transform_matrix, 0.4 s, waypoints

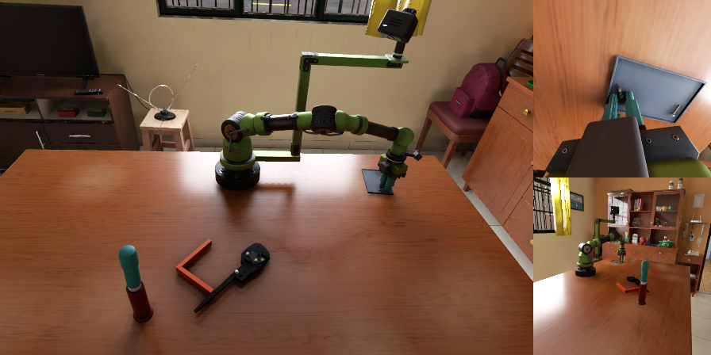R 72 554 15, 0 0 -100, -94 -35 0, 15. Camera 1037 26 797, -79 7 -61, 4 100 5
matrix: 0.353 -0.936 0.000 0.072 -0.936 -0.353 0.001 0.554 -0.001 0.000 -1.000 0.015; gripper: 0.015

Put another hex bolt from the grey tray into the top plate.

matrix: 0.354 -0.935 0.000 0.072 -0.935 -0.354 0.001 0.554 -0.001 0.000 -1.000 0.016; gripper: 0.000
